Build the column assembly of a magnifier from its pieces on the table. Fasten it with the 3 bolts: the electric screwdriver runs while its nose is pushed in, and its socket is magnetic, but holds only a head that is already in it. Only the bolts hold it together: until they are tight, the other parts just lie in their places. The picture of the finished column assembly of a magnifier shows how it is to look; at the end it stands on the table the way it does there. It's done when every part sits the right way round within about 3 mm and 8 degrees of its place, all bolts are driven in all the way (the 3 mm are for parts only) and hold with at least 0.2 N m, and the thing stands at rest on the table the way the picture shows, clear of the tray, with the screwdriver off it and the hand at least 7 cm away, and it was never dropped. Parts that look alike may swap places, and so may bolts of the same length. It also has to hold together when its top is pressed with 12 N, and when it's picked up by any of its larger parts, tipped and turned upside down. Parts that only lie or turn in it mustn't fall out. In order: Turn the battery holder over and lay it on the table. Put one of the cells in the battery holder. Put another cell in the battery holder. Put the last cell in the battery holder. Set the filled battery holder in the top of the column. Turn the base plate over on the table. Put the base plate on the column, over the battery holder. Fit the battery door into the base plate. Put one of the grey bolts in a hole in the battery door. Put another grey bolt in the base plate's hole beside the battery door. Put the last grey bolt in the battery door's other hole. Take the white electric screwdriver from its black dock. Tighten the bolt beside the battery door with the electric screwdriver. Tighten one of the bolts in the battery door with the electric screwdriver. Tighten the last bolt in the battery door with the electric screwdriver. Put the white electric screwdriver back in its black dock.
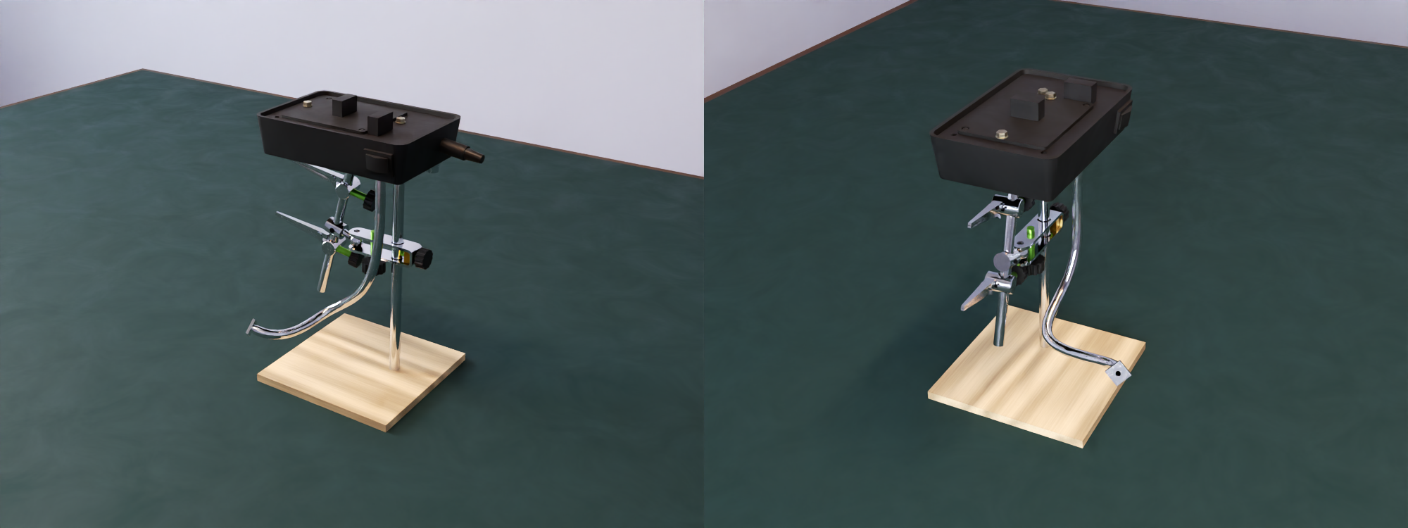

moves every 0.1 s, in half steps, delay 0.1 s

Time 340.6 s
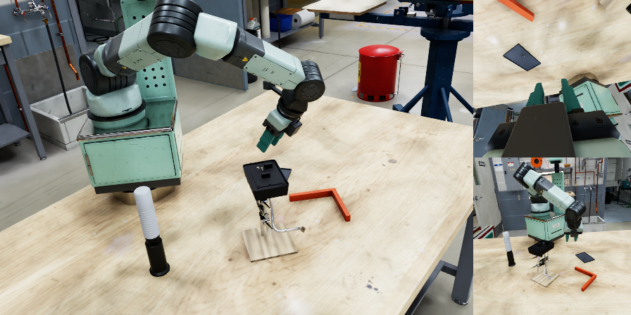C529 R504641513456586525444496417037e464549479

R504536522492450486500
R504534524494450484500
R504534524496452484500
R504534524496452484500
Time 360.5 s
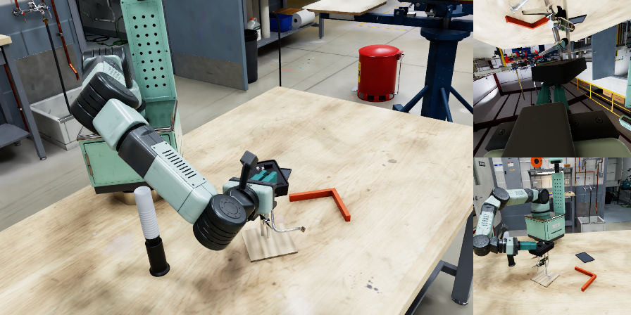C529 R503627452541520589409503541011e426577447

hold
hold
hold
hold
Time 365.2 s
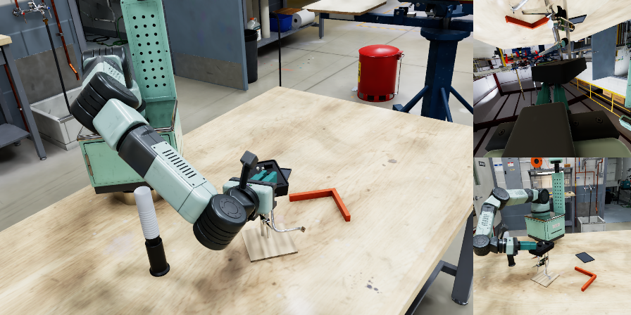C529 R503626452541520589409503541011e426576447

R498488500
R498478500498500502500
R490470500494498504506
R472466498486498506500
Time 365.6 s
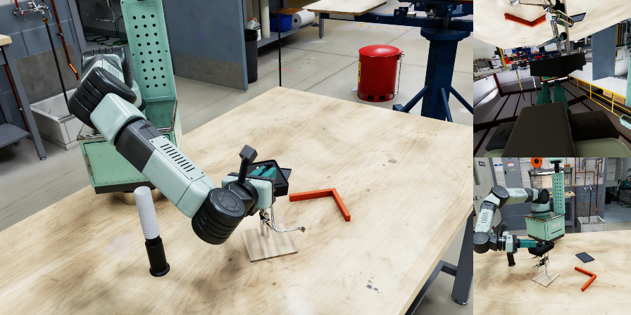C529 R502622452540523589409503541011e424572448

R454466497476498510520
R434470495464496517500
R420474495458494519518
R412478494454494519500
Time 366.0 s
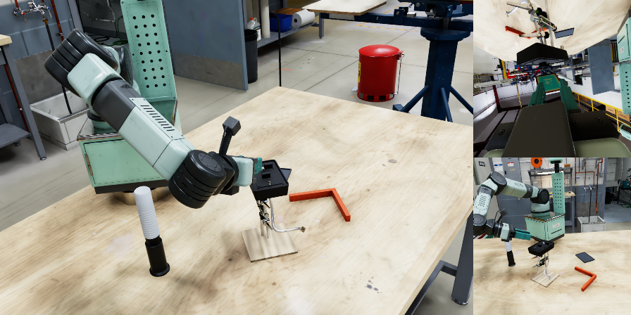C529 R489616451534547582407502538044e416550452

R408484490450496521514
R410490490452496521500
R410494490452494521500
R410500490450494521500
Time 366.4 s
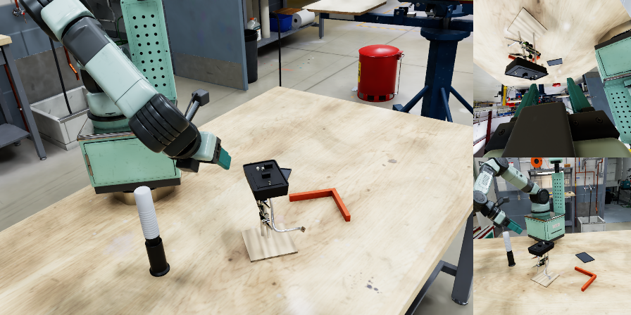C529 R469613449522577559406501534058e408527466

R410506490450494519500e475422576
R412508492452494517500
R412512490452496517500
R412518488452496517500
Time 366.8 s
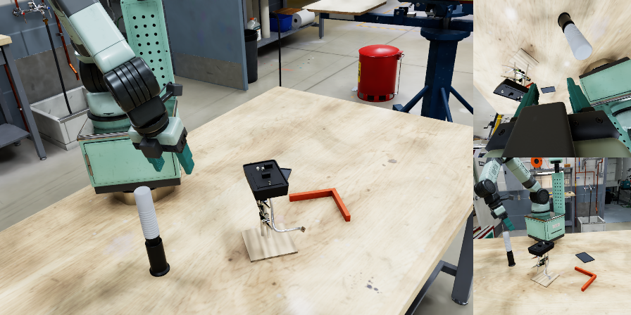C529 R449615446509596527405501530058e404511483

R424524489458496515500
R440526491466498513500
R460524493476498508500
R480522496488498504500
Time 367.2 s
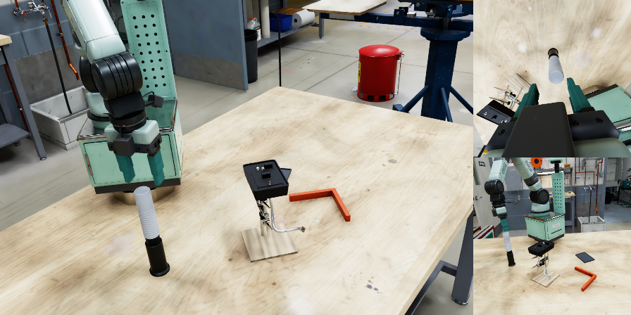C529 R436620444501600502404500528058e404505493

R492516498496500502500
R498510500
R500506500
hold
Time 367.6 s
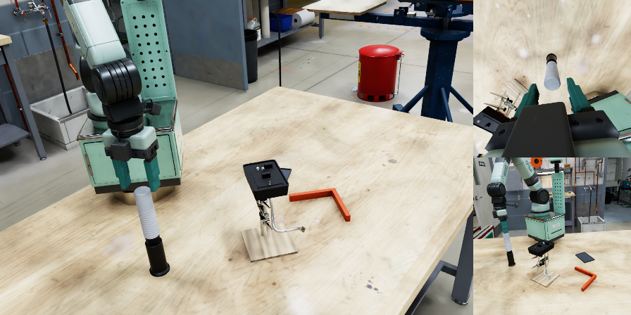C529 R435623444500600501404500528058e405505492

hold
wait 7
R500506500
R500514500
R500528500
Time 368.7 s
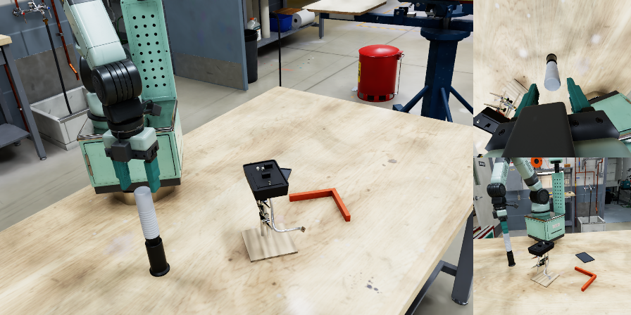C529 R435624444500600501404500528058e405506491

R498542500
R498550500
R502550500
R500548500
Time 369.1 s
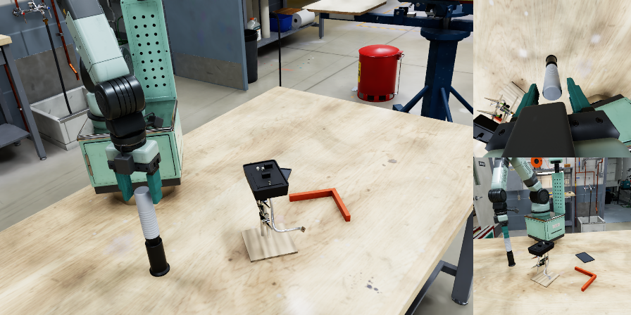C529 R435633444500600501404500528058e407510484

R500546502
R500536500498500500500
R500522500
R500510500
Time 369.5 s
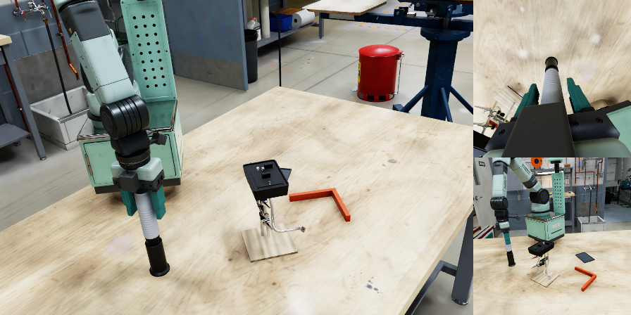C529 R435642444500600500404500528058e410514479

hold
hold
R500500500500500500460
R500500500500500500460
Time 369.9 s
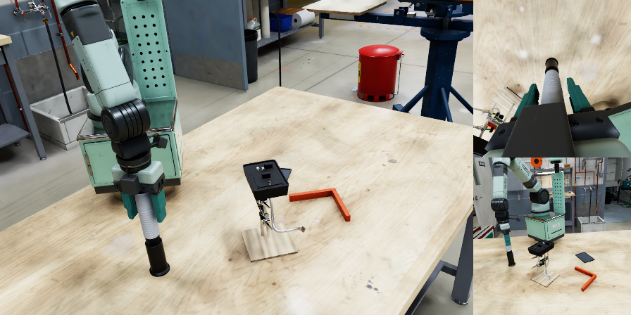C529 R435643444500600500404500528058e410514479

R500500500500500500460
R500500500500500500460
R500500500500500500464
hold
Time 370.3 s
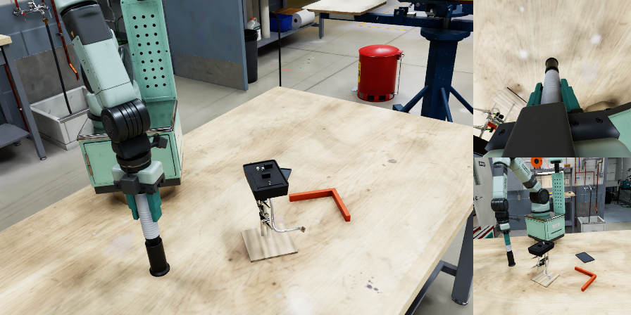C529 R435643444500600500404500528036e410514479

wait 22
R500496500
R500490500
R500476500
R500462500
R500448500e479476530
R500440500
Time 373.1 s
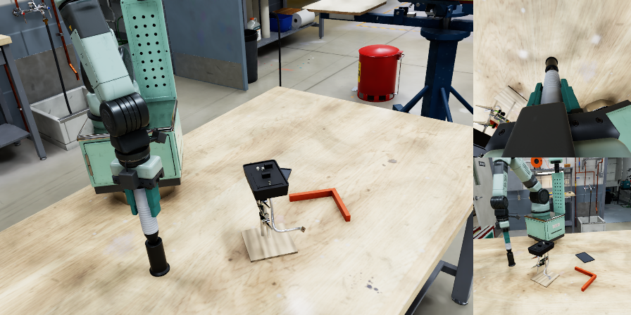C529 R435637444500600500404500528036e407511484

R500438500
R500438500
R508436500
R518434502
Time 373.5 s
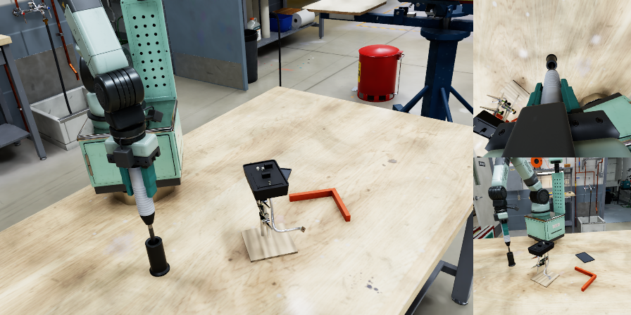C529 R435624445500600500404500528036e404505492

R532432505
R548430509
R562430515
R572432517
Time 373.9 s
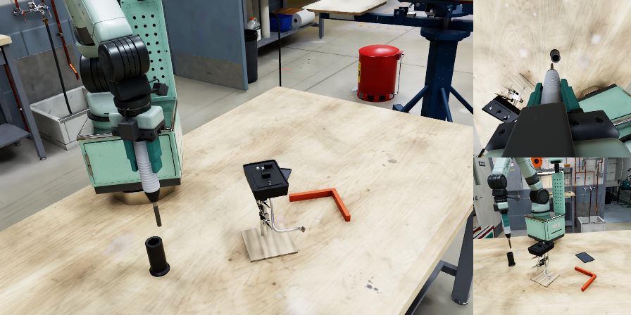C529 R443609446500600500404500528036e407501501

R580434519
R582436523
R586440526
R589448528
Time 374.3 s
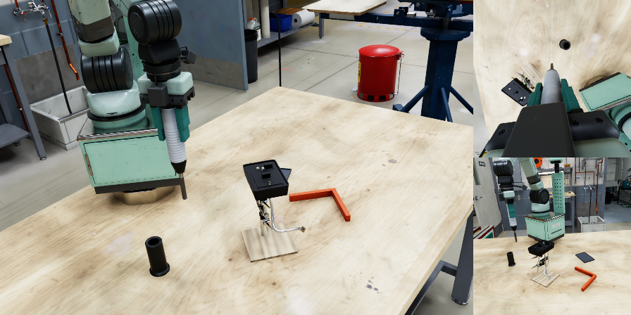C529 R461595451500600500404500528036e412500505

R589454530
R589456532
R589464534
R587476536
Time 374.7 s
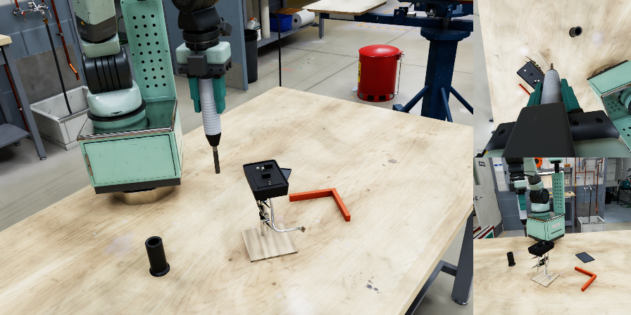C529 R480585458500600500404500528036e419502503

R575492533
R558506527e528514482
R538514519
R518518510
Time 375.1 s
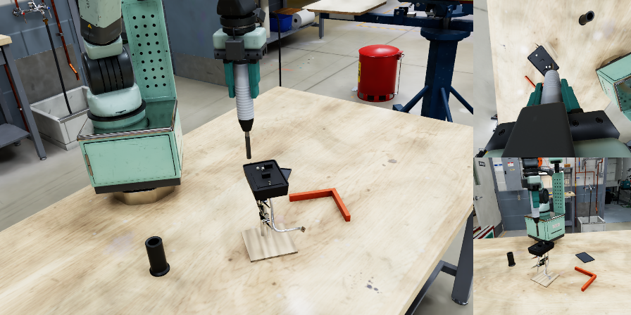C529 R495585464500600500404500528036e425505500

R506516504
R500510500
hold
hold
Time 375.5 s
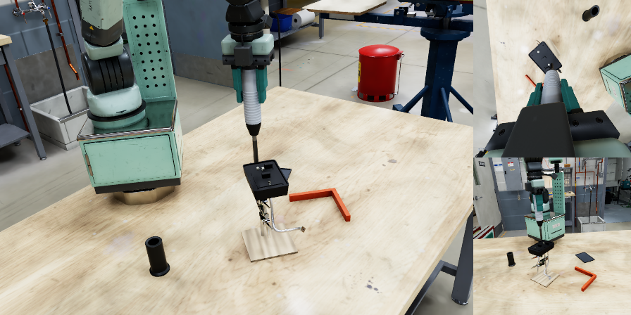C529 R497588465500600500404500528036e426505499

hold
hold
R500498500
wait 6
R500500502
R502502504
R502504506
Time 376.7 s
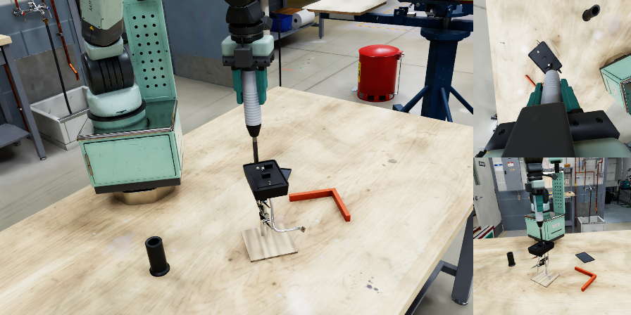C529 R497588466500600500404500528036e426505499

R502508508
R502510506
R500510504
R500506502
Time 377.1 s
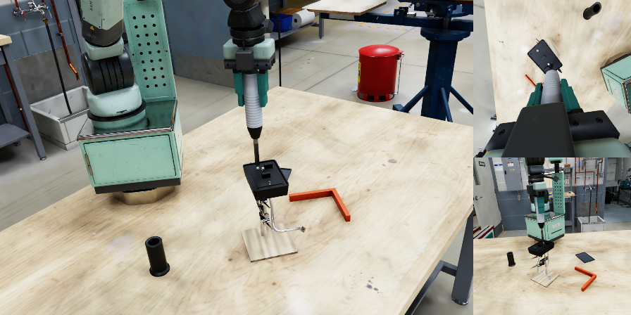C529 R497591467500600500404500528036e427506499

R500504500
hold
hold
hold
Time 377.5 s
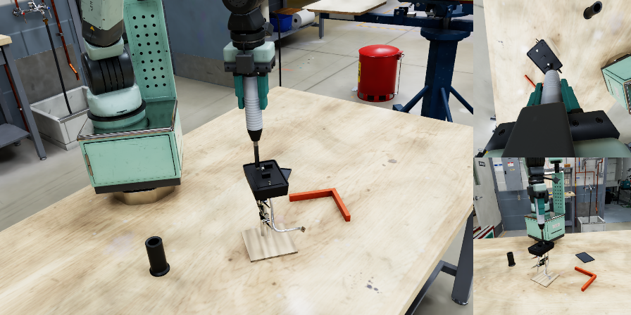C529 R497592467500600500404500528036e427506499

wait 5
R500498500
R500500500
hold
R500500500
R500500500
R500500500
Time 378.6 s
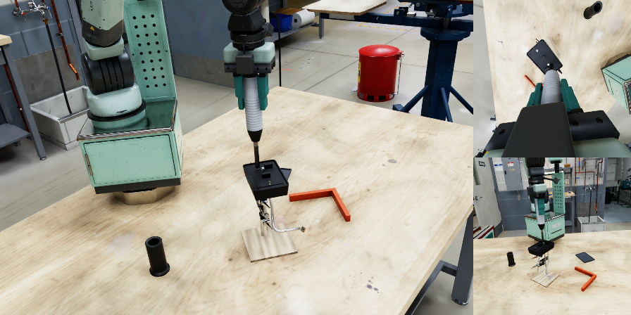C529 R497592467500600500404500528036e427506499

R500500500
R500502500
R500500500
hold
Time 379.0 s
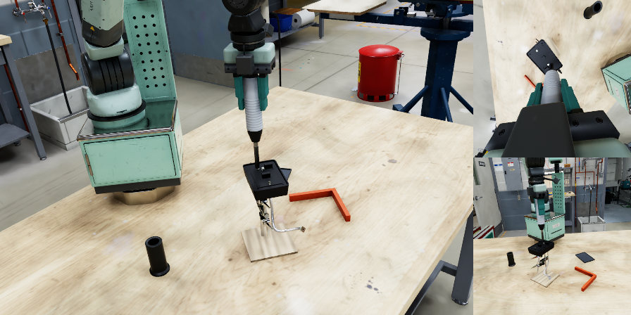C529 R497592467500600500404500528036e427506498

hold
hold
hold
hold
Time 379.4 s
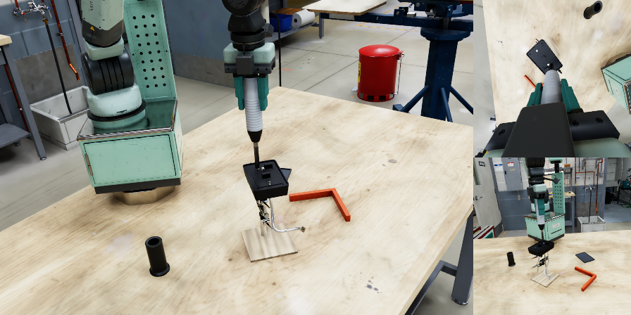C529 R497592467500600500404500528036e427506498

hold
hold
R500498500
hold
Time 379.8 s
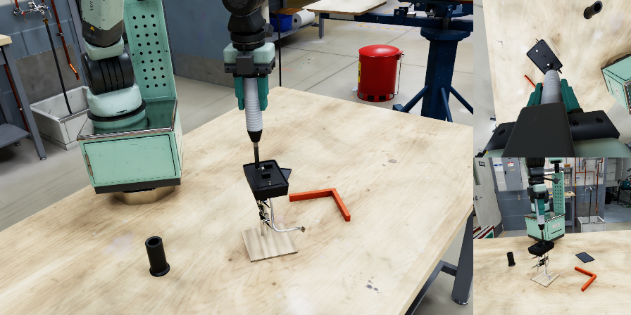C529 R497592467500600500404500528036e427506499

R500500500
hold
hold
hold
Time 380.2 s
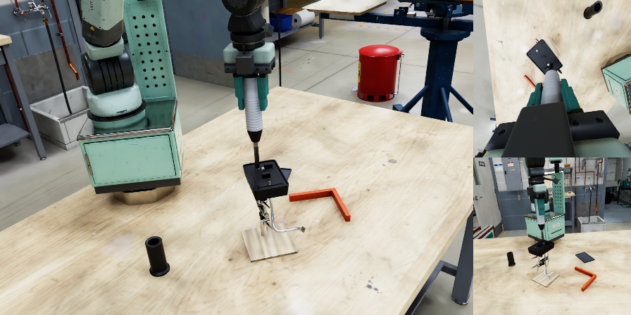C529 R497592467500600500404500528036e427506499

hold
hold
Re521492532
hold
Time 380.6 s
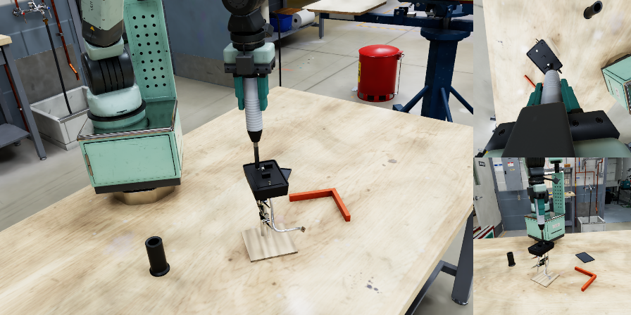C529 R497593467500600501404500528036e429505501

hold
R500498498
R502498498
hold
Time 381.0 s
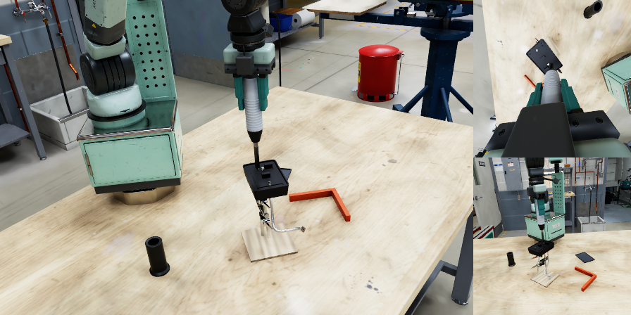C529 R497593467500600501404500528036e430505502

R504498500
hold
R502500502
R500500504
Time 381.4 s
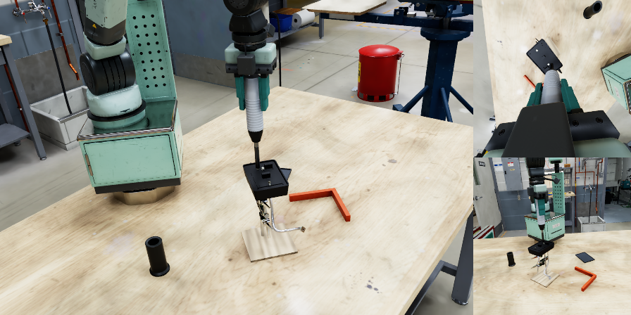C529 R497593467499600500404499528036e430505502

R498498504
R496498502
R496500500
R498500498
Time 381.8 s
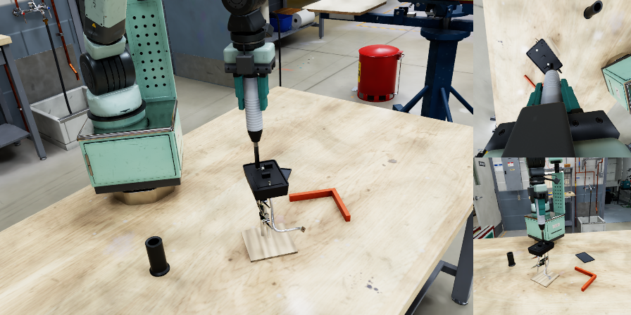C529 R497593467500600500404500528036e429505503

R498500496
R500498496
R502498496
R504498500
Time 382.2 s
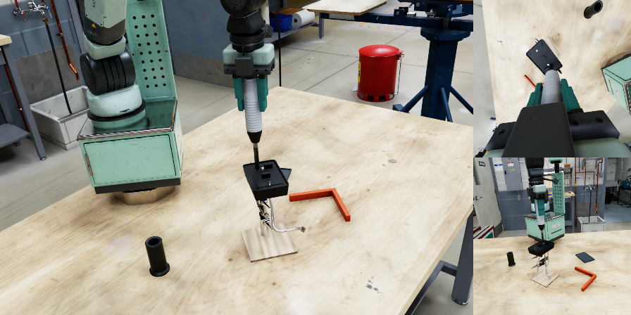C529 R497593467500600501404500528036e430505502

R502500502
R500498504
R500498502
hold
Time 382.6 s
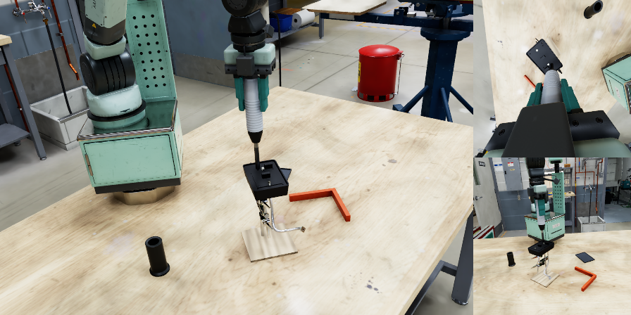C529 R497593467500600500404500528036e430505503

R500500500
hold
hold
hold
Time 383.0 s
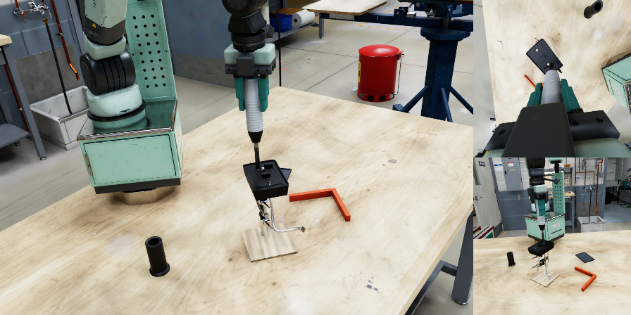C529 R497593467500600500404500528036e430505503

hold
hold
hold
hold
hold
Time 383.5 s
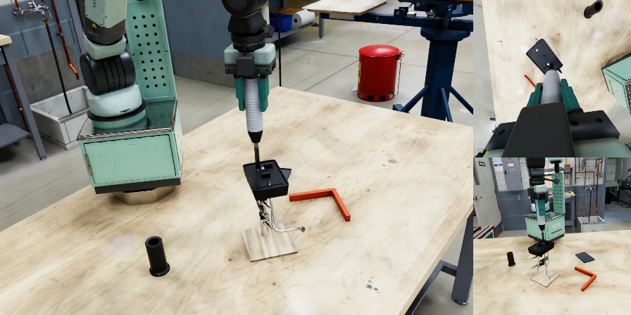C529 R497593467500600500404500528036e430505503

hold
hold
Re516496524
hold
hold
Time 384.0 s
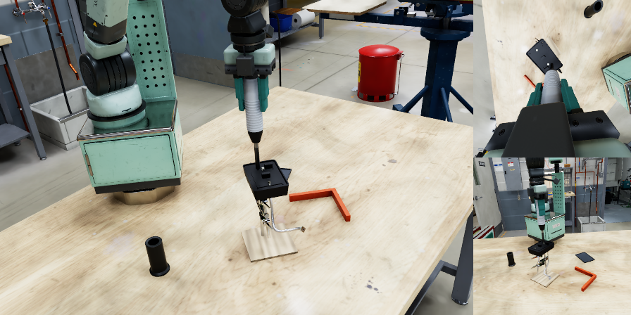C529 R497593467500600500404500528036e432504506

R500502498
R500504498
R500506500
hold
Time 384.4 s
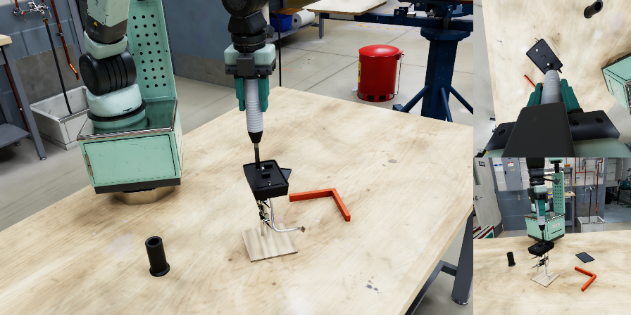C529 R497593467500600500404500528036e432505505

hold
R500506500
hold
hold
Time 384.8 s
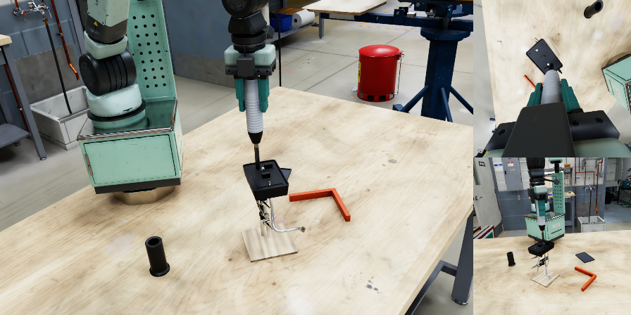C529 R497594467500600500404500528036e432505505

hold
R500506498
hold
R500506500
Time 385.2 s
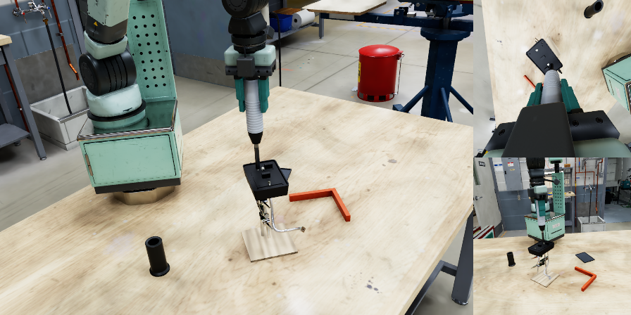C529 R497594467500600500404500528036e432505505

R500506500
hold
hold
R500506500
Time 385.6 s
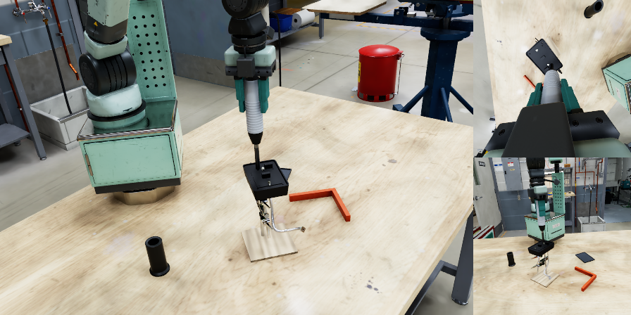C529 R497594467500600500404500528036e432505505

hold
R500508500
hold
hold
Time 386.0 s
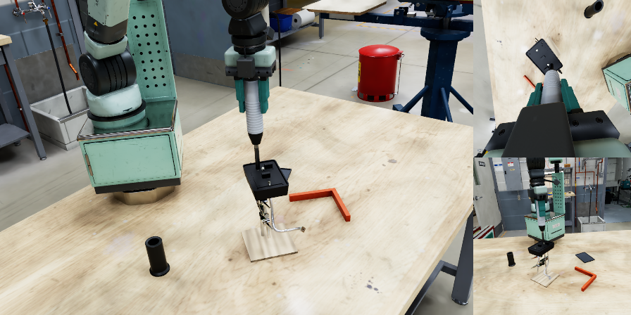C529 R497594467500600500404500528036e432505505

hold
hold
hold
hold
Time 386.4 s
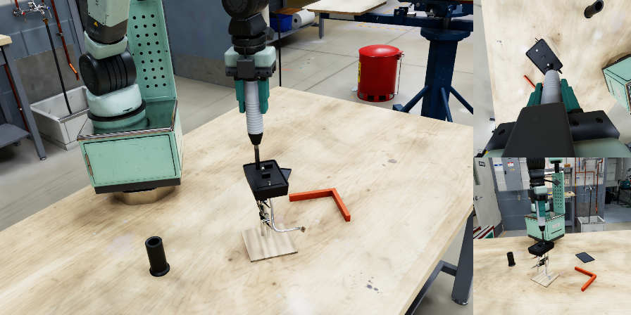C529 R497594467500600500404500528036e432505505

hold
R500508500
hold
hold
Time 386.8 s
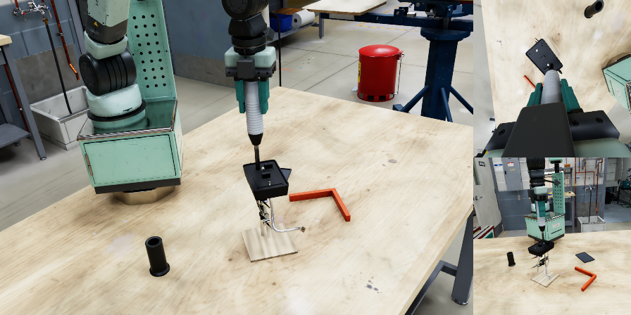C529 R497595467500600500404500528036e432505505

hold
hold
hold
hold
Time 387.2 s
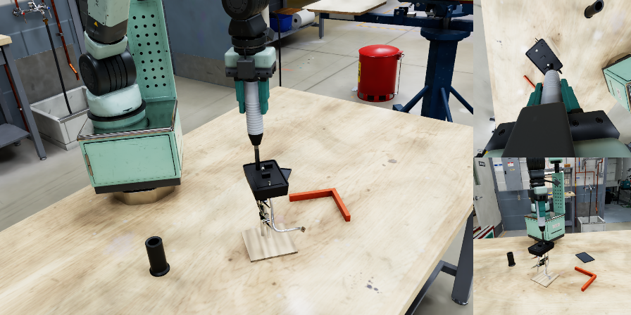C529 R497595467500600500404500528036e432505505

hold
R500508500
hold
R498506498
